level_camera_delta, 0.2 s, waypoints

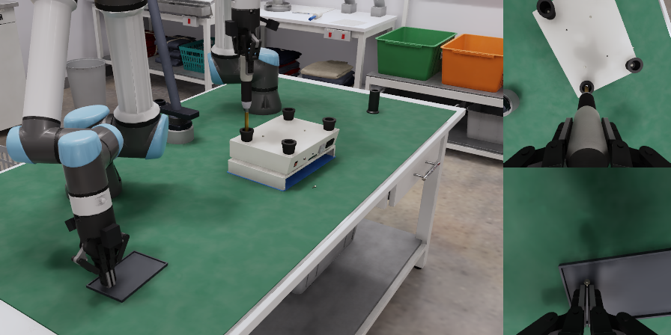R -288 674 914, 10 99 -9, 63 0 78, 2. L -12 380 1464, 1 100 -1, 46 -1 -89, 34. Camera 704, 0 43 90, 100 -1 0

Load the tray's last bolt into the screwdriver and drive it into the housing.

R500502500500500500498 L500503500500500500490
